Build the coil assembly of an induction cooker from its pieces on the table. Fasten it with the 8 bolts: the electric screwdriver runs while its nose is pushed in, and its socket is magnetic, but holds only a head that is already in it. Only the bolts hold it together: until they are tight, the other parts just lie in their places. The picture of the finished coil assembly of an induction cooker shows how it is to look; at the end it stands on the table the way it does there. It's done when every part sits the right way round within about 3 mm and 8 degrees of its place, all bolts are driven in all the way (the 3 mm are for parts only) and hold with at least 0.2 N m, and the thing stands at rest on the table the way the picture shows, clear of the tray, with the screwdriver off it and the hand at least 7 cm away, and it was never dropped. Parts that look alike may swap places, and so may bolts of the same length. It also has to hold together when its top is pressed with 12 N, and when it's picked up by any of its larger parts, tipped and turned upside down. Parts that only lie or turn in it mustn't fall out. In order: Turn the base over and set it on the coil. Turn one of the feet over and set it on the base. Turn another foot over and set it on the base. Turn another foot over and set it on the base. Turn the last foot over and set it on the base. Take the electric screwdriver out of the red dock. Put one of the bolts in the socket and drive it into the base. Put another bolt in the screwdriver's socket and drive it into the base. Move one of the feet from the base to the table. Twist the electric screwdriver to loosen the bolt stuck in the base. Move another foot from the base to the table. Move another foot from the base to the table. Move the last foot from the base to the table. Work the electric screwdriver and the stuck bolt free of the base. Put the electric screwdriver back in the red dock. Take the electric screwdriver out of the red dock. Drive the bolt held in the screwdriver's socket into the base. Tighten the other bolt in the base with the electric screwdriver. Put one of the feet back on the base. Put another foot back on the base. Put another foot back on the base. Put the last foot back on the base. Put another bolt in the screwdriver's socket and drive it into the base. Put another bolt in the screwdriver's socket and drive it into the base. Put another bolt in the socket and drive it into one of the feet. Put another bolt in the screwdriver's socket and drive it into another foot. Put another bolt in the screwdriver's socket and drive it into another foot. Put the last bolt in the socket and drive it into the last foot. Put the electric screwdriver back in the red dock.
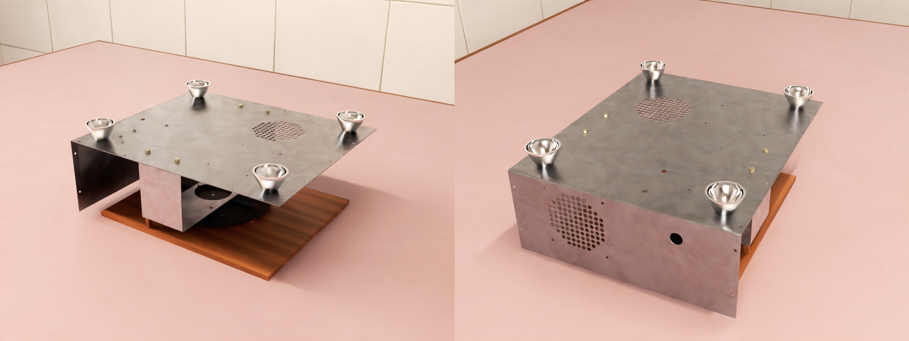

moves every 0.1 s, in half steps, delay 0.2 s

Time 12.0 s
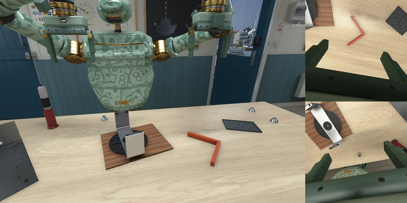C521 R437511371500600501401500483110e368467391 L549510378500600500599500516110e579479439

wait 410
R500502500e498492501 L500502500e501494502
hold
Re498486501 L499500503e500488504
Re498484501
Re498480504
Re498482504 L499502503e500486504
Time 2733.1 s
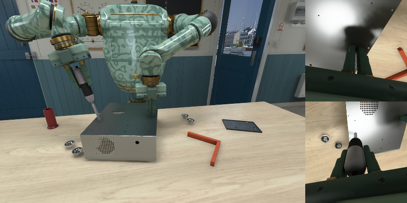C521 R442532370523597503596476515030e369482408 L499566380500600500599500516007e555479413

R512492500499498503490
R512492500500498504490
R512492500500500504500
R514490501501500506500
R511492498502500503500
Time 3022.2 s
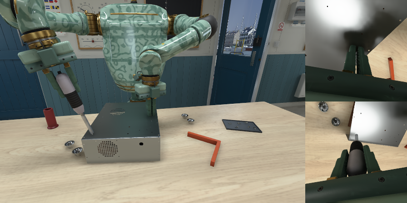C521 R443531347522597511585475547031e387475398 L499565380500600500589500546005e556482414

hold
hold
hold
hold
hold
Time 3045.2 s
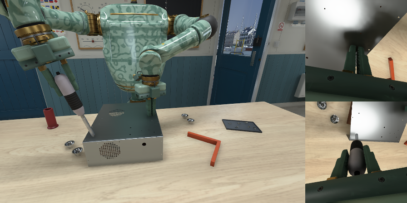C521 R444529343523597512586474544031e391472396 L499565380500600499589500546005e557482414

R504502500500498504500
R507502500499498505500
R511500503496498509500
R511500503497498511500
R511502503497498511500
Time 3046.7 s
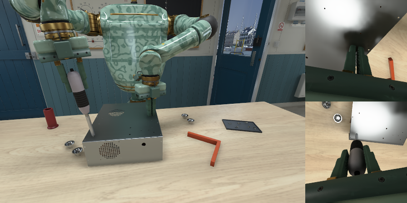C521 R450528345509599505588490546031e396466394 L499565380500600499589501546005e557482414

R499504498501500502500
hold
hold
hold
hold
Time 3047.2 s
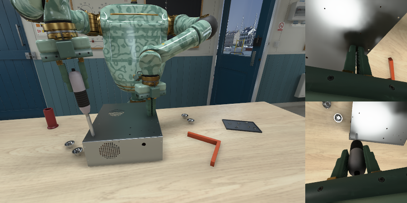C521 R450528345508600505588491546030e396466394 L499565380500600499589501546005e557482414

hold
hold
hold
hold
hold
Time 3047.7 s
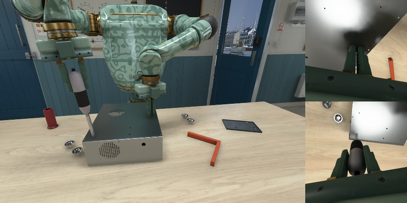C521 R450528345508600505588491546031e396466394 L499565380500600499589500546005e557482414

hold
hold
hold
hold
hold
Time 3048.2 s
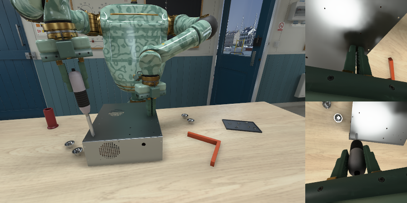C521 R450528345508600505588491546031e396466394 L499565380500600499589501546005e557482414

hold
R501504497
hold
hold
hold
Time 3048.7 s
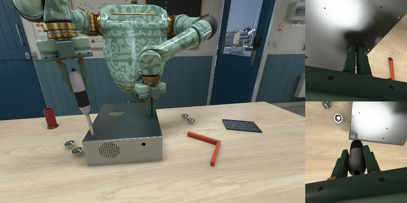C521 R450528346507600505588491546031e396466394 L499565380500600499589501546005e557482414

hold
hold
hold
hold
hold
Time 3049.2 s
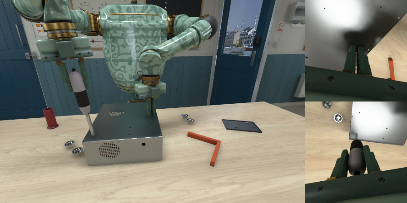C521 R450528345508600505588491546031e396466394 L499565380500600499589500546005e557482414

hold
hold
hold
hold
hold
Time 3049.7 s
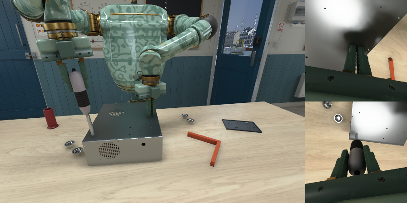C521 R450528345508600505588491546031e396466394 L499565380500600499589500546005e557482414

hold
hold
hold
hold
hold
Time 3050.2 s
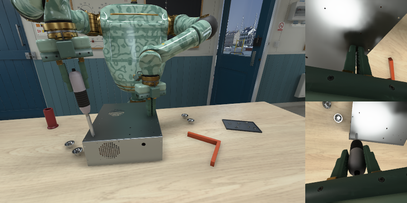C521 R450528345508600505588491546031e396466394 L499565380500600499589500546005e557482414

hold
hold
hold
hold
hold
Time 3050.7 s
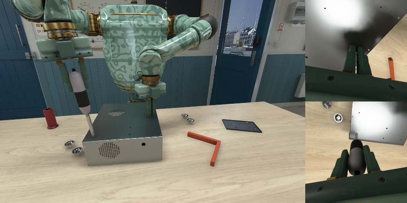C521 R450527345508600505588491546031e396466394 L499565380500600499589501546005e557482414

hold
hold
hold
hold
hold
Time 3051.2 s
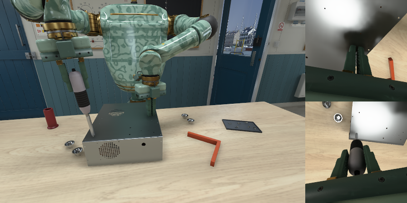C521 R450527345508600505588491546031e396466394 L499565380500600499589501546005e557482414

hold
hold
hold
hold
hold
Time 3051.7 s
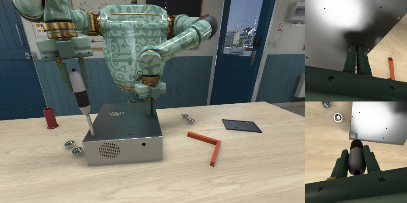C521 R450527345508600505588491546031e396466394 L499565380500600499589500546005e557482414

hold
hold
hold
hold
hold
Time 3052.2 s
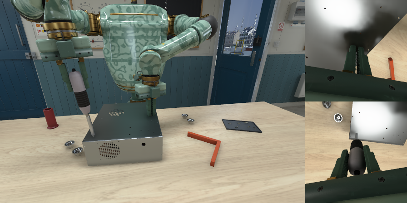C521 R450527345508600505588491546031e396466394 L499565380500600499589501546005e557482414

hold
hold
hold
hold
hold
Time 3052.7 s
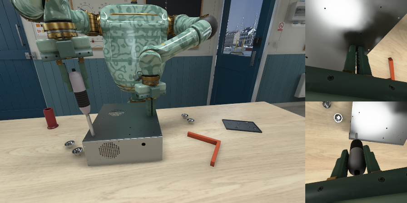C521 R450527345508600505588491546031e396466394 L499565380500600499589501546005e557482414

hold
hold
hold
hold
hold
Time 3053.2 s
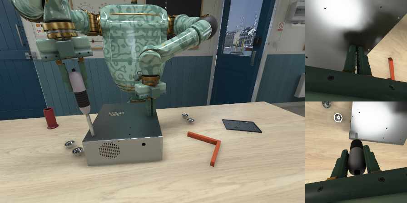C521 R450527345507600505588491546031e396466394 L499565380500600499589500546005e557482414

hold
hold
hold
hold
hold
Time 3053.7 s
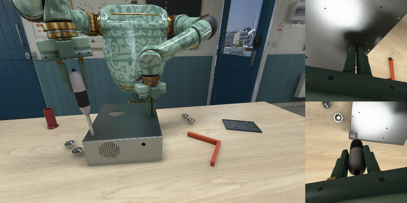C521 R450527345508600505588491546031e396466394 L499565380500600499589500546005e557482414

hold
hold
hold
hold
hold
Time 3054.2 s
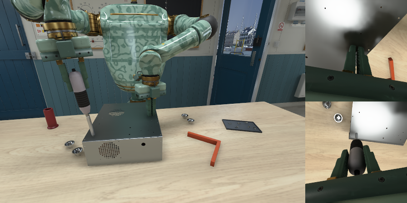C521 R450527345508600505588491546031e396466394 L499565380500600499589500546005e557482414

hold
hold
hold
hold
hold
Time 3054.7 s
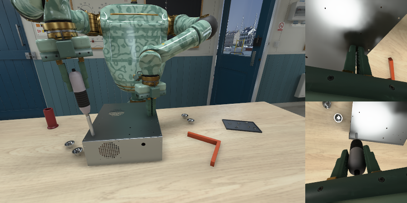C521 R450527345508600505588491546031e396466394 L499565380500600499589501546005e557482414

hold
hold
hold
hold
hold
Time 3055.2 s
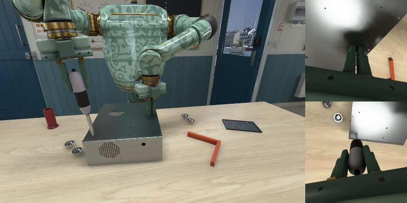C521 R450527345507600505588491546031e396466394 L499565380500600499589501546005e557482414

hold
hold
hold
hold
hold
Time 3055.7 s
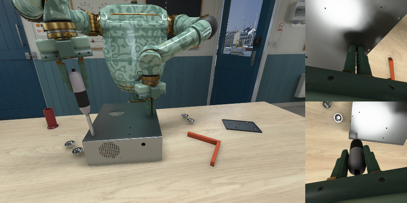C521 R450527345507600505588491546031e396466394 L499565380500600499589500546005e557482414

hold
hold
hold
hold
hold
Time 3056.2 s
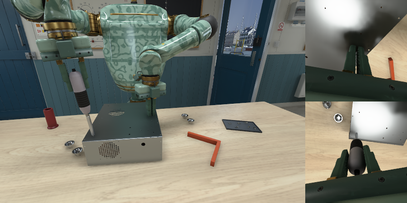C521 R450527345508600505588491546031e396466394 L499565380500600499589501546005e557482414

hold
hold
hold
hold
hold
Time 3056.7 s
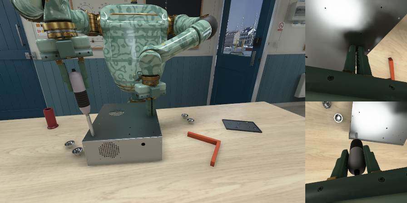C521 R450527345507600505588491546031e396466394 L499565380500600499589500546005e557482414

hold
hold
hold
hold
hold
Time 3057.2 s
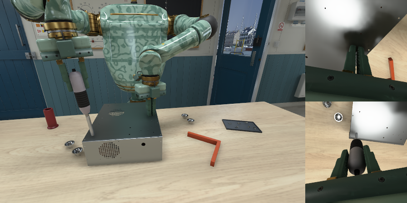C521 R450527345508600504588492546031e395466394 L499565380500600499589500546005e557482414

hold
hold
hold
hold
hold
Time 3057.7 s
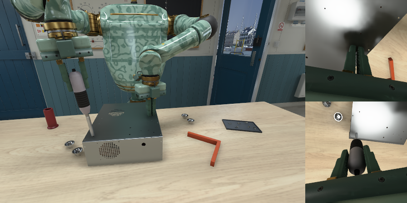C521 R450527345508600503588492546031e395466394 L499565380500600499589501546005e557482414

hold
hold
hold
hold
hold
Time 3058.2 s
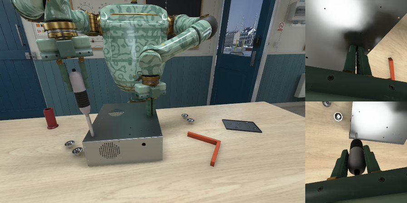C521 R451527345508600503588492546031e395466394 L499565380500600499589501546005e557482414

hold
R498508501505500501514
R498508501505500501513
hold
hold
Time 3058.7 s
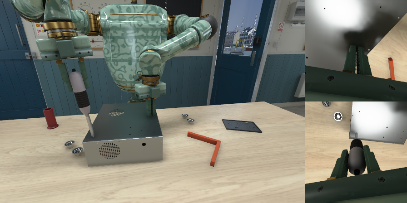C521 R450528345508600504588491546045e395467394 L499565380500600499589501546005e557482414

R499500498501500502500
hold
R502502499
hold
hold
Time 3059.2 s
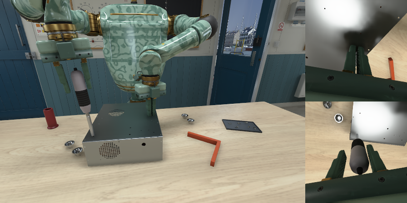C521 R450528345507600505588492546044e396466394 L499565380500600499589501546005e557482414

R501500497
hold
hold
hold
hold
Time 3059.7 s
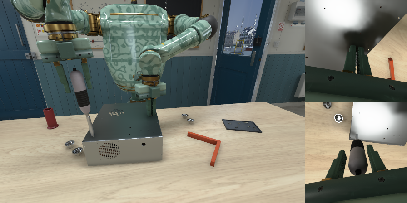C521 R450528345507600505588492546044e396466394 L499565380500600499589500546005e557482414

hold
hold
hold
hold
hold
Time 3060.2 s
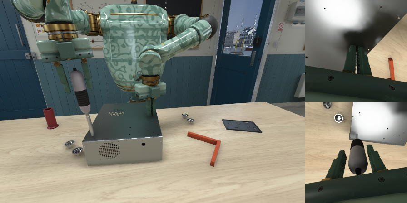C521 R450528345507600505588492546044e396466394 L499565380500600499589500546005e557482414

hold
hold
hold
hold
hold
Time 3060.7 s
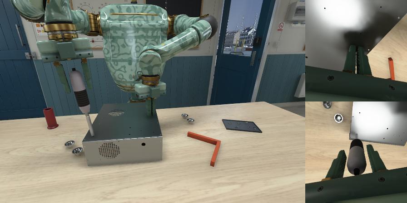C521 R450528345507600505588492546044e396466394 L499565380500600499589500546005e557482414

hold
hold
hold
hold
hold
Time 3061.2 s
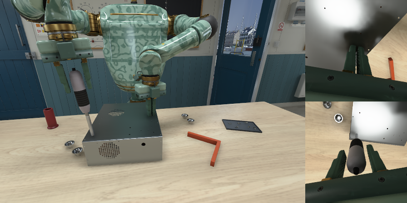C521 R450528345507600505588492546044e396466394 L499565380500600499589500546005e557482414

hold
hold
hold
hold
hold
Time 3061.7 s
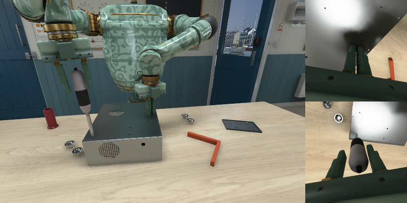C521 R450528345507600505588492546044e396466394 L499565380500600499589500546005e557482414

hold
hold
hold
hold
hold
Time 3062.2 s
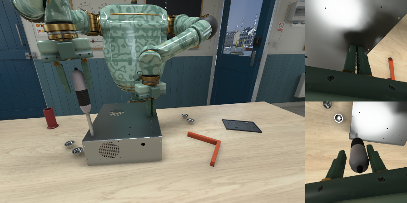C521 R450528345507600505588492546044e396466394 L499565380500600499589500546005e557482414

hold
hold
hold
hold
hold
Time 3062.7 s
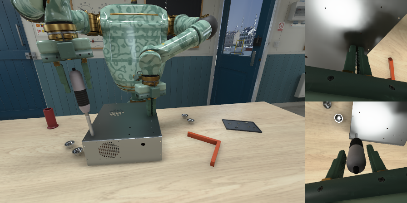C521 R450528345507600505588492546044e396466394 L499565380500600499589500546005e557482414

hold
hold
hold
hold
hold
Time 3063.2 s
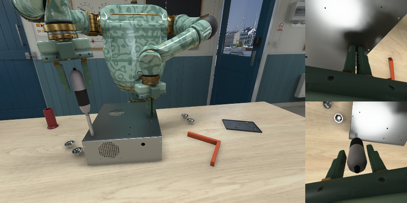C521 R450528345507600505588492546044e396466394 L499565380500600499589500546005e557482414

hold
hold
hold
hold
hold
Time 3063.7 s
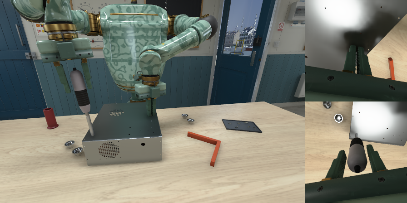C521 R450528345507600505588492546044e396466394 L499565380500600499589500546005e557482414

hold
hold
hold
hold
hold
